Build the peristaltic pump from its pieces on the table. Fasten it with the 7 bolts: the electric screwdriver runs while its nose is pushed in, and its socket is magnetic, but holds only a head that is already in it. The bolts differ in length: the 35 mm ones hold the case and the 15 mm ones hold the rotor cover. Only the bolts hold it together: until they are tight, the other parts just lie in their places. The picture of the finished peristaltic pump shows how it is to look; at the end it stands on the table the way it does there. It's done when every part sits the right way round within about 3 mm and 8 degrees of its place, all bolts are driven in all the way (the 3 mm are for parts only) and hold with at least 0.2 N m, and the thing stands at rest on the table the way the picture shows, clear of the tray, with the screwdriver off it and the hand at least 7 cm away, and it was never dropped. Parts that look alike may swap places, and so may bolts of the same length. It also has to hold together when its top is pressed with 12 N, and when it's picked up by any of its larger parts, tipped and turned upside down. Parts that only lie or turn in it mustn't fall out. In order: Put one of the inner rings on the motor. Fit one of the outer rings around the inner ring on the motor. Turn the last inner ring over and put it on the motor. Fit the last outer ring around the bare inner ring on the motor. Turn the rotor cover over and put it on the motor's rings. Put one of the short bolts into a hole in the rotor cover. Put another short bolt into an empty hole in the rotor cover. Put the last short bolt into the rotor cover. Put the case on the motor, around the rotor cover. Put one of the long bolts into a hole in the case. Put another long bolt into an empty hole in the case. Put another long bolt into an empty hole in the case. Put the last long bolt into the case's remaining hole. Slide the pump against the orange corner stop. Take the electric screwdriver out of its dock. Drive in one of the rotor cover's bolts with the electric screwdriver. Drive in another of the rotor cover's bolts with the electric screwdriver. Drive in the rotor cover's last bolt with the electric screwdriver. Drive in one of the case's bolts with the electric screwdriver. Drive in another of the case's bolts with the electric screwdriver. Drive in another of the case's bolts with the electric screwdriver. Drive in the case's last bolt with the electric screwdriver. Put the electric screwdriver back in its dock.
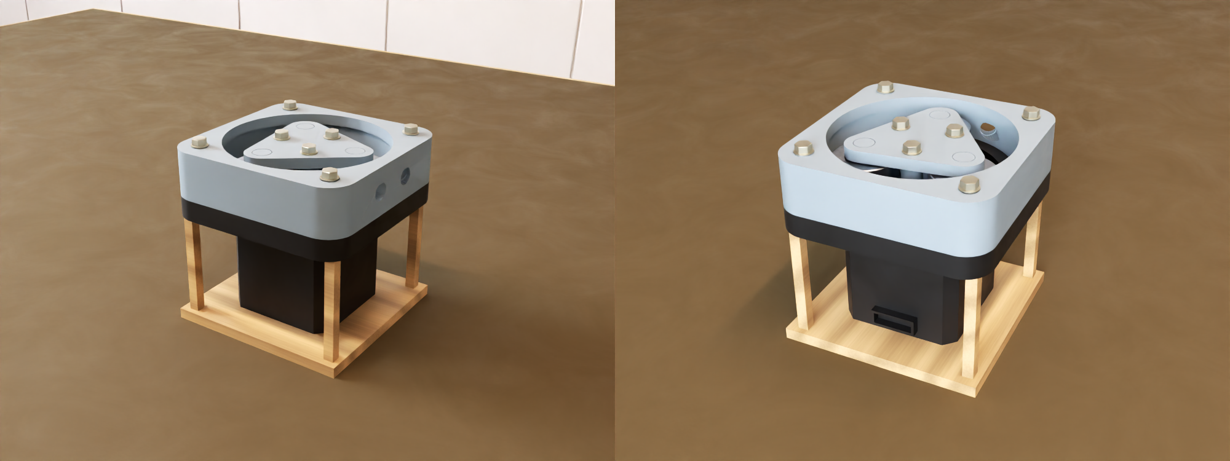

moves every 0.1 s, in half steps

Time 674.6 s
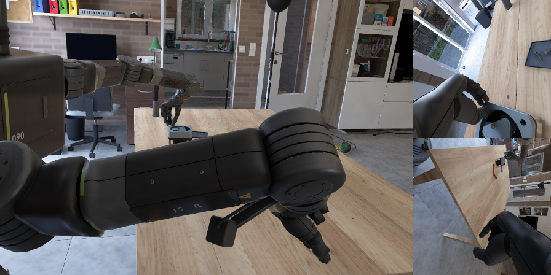C518 R546567354558581507475510596011t515529625i515566625m507543574r490540566l478539560e454543333 L467603625494599488579498439006t515464624i524443625m507442626r490460566l479461559e431538565

hold
hold
hold
hold
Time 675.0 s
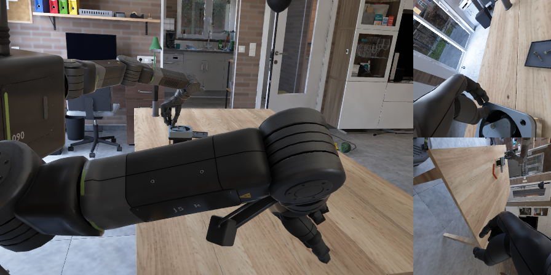C518 R546567354558581507474510596011t515529625i515566625m506543574r490540566l478539560e454543333 L467603625494599488579497439006t515464625i524443625m507442626r490460566l479461559e431538565

hold
hold
hold
hold
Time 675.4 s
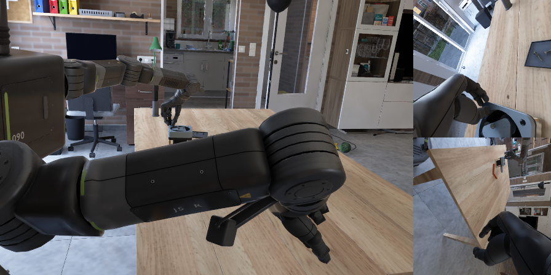C518 R546567354558581507475510596011t515529625i515566625m506543574r490540566l478539560e454543333 L467603625494599488579497439005t515464624i524443625m506444625r490460566l479461559e431538565

Lm500499501
hold
hold
hold
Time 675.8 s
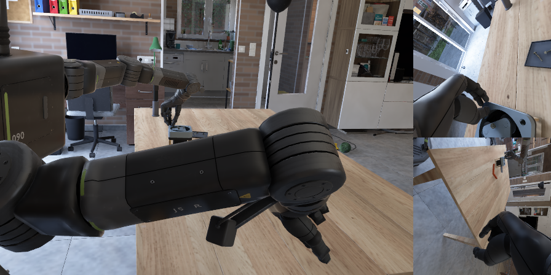C518 R546567354558581507475510596011t515529625i515566625m506543574r490540566l478539560e454543333 L467603625494599488579497439006t515464625i524443625m506444625r490460566l479461559e431538565

hold
hold
hold
hold
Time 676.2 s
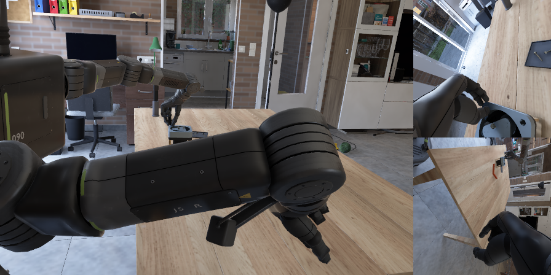C518 R546567354558581507475510596011t515529625i515566625m507543574r490540566l478539560e454543333 L467603625494599488579497439006t515464625i524443625m506444625r490460566l479461559e431538565

hold
L497498498
L497496498
L497492498499500497500
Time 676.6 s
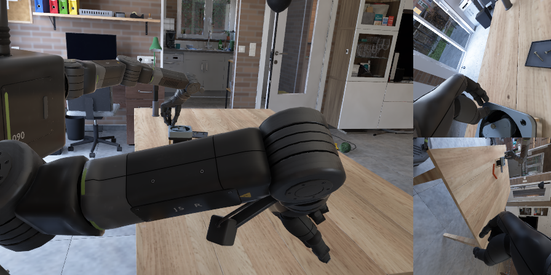C518 R546567354558581507474510596011t515529625i515566625m506543574r490540566l478539560e454543333 L466603625494599488579498439006t515464625i524443625m506444625r490460566l479461559e430538565

L498490499501498496500t500499500m500499500
L498492499500498493500
L498494499498498492500
L498496499
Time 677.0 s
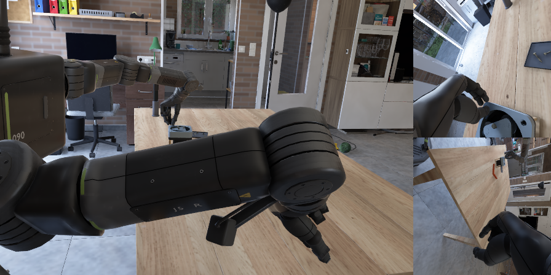C518 R546567354558581507475510596011t515529625i515566625m506543574r490540566l478539560e454543333 L467602625499599487580493440005t515463625i524443625m506443625r490460566l479461559e428537566

hold
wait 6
L497498498
hold
L494500498
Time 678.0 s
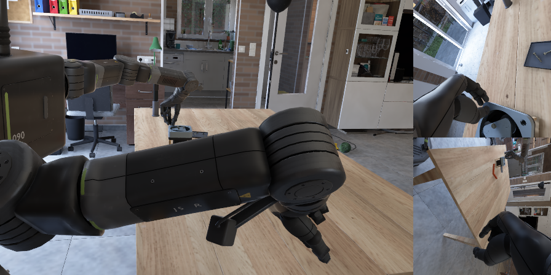C518 R546567354558581507474510596011t515529625i515566625m506543574r490540566l478539560e454543333 L467602625499599487580493440005t515463625i524443625m506443625r490460566l479461559e428537566

L492500497
L495500497
L498500496
L499502497
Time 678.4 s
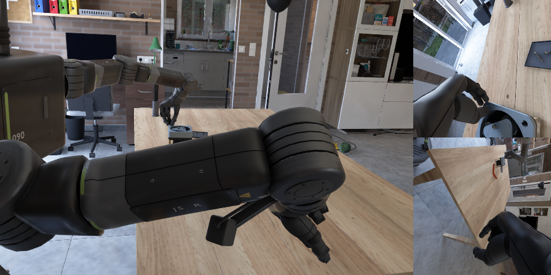C518 R546567354558581507474510596011t515529625i515566625m506543574r490540566l478539560e454543333 L466602625499599487580493440005t515462624i524443625m506443625r490460566l479461559e427537566

L498504499
L498496499t500501500
hold
hold
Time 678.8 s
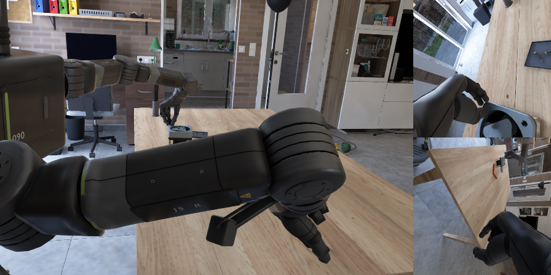C518 R546567354558581507475510596011t515529625i515566625m506543574r490540566l478539560e454543333 L466602625499599487580493440006t515463624i524443625m506443625r490460566l479461559e428537566

hold
hold
hold
hold
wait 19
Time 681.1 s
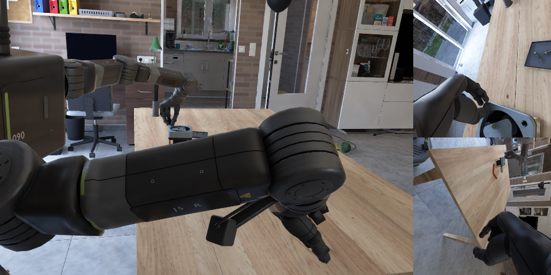C518 R546567354558581507475510596011t515529625i515566625m506543574r490540566l478539560e454543333 L466602625499599487580493440006t515463624i524443625m506443625r490460566l479461559e427537566

hold
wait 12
Lt500505500i500496500m500496500
L497498498t500510500i500490500m500490500
hold
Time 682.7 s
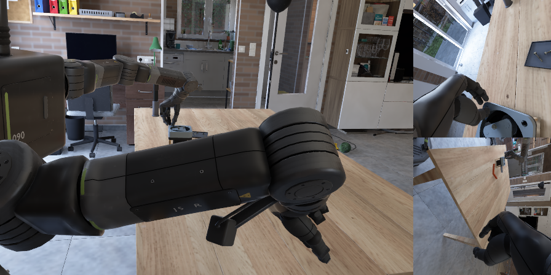C518 R546567354558581507475510596011t515529625i515566625m506543574r490540566l478539560e454543333 L466602625499599487580493440014t515468624i524439625m506438625r490460566l479461559e427537566

Lt500506500
hold
hold
hold
L496498499
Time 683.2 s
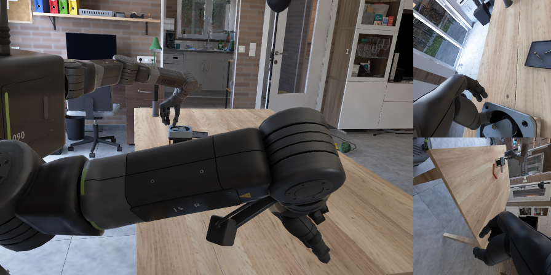C518 R546567354558581507475510596011t515529625i515566625m506543574r490540566l478539560e454543333 L466603625499599487580493440026t515474624i524433625m506433625r490460566l479461559e427537566

hold
hold
hold
L498496499
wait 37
L497494498
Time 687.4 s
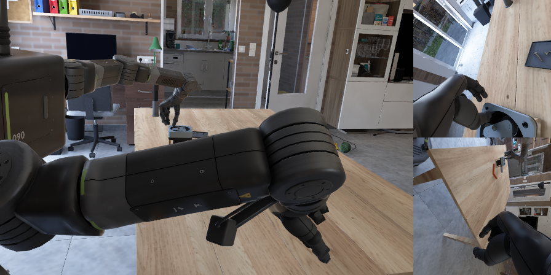C518 R546567354558581507475510596011t515529625i515566625m506543574r490540566l478539560e454543333 L466603626499599487580493440026t515474624i524433625m506433625r490460566l479461559e427537566

L497492498
L498484499
L498476499
L502468497500502500500
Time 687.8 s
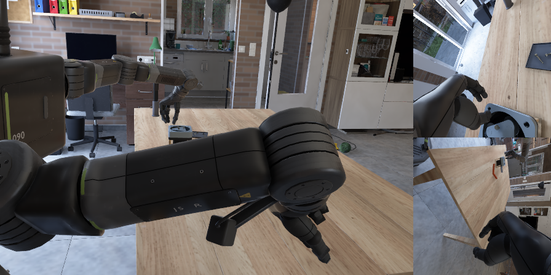C518 R546567354558581507475510596011t515529625i515566625m506543574r490540566l478539560e454543333 L466599626499599487579493440026t515474624i524433625m506433625r490460566l479461559e427537566

L510460492500506500500
L522456486500514500500
L534454480501520498500
L548458473499528497500
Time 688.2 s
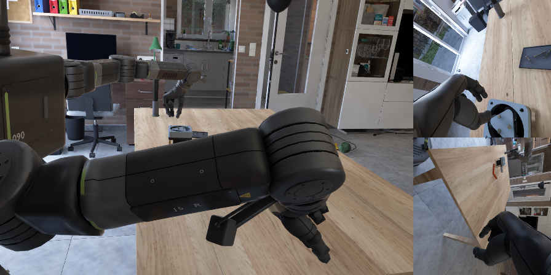C518 R546567354558581507475510596011t515529625i515566625m506543574r490540566l478539560e454543333 L471591623498599487572493431026t515474624i524433625m506433625r490460566l479461559e426536566

L560462466499534497500
L568466462499538497500
L569468460499540497500
L567470456499540497500
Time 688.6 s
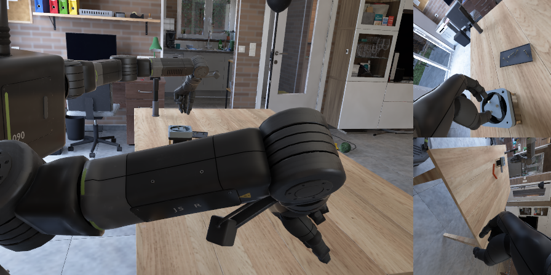C518 R546568354558581507475510596011t515529625i515566625m506543574r490540566l478539560e454543333 L485584615496599488551491414026t515474624i524433625m506433625r490460566l479461559e428535566

L565474452499540497500
L564476450499540497500
L561476450499540497500
L563474448501540496500
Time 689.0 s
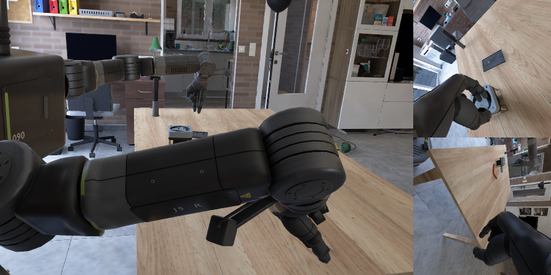C518 R546567354558581507474510596011t515529625i515566625m506543574r490540566l478539560e454543333 L498580605494599489524491403026t515474624i524433625m506433625r490460566l479461559e430535565

L560472444501540496500
L559472443499540497500
L556476444499540497500
L556478444499540497500
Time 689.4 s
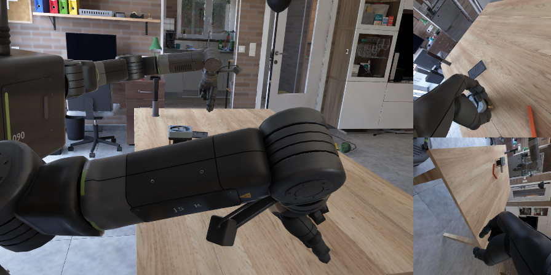C518 R546567354558581507475510596011t515529625i515566625m506543574r490540566l478539560e454543333 L511575593493599491495490401026t515474624i524433625m506433625r490460566l479461559e434534564

L554482443499540497500
L553482437498540496500e517490493
L548482434498540496500
L543480430501540496500
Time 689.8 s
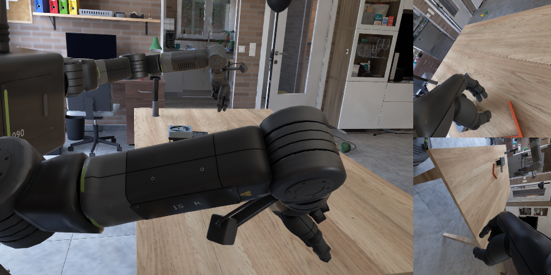C518 R546567354558581507474510596011t515529625i515566625m506543574r490540566l478539560e454542333 L521572580493599492466490406026t515474624i524433625m506433625r490460566l479461559e438532562

L542482429501540496500
L540482428499540497500
L537482426499540497500
L534482423499540497500
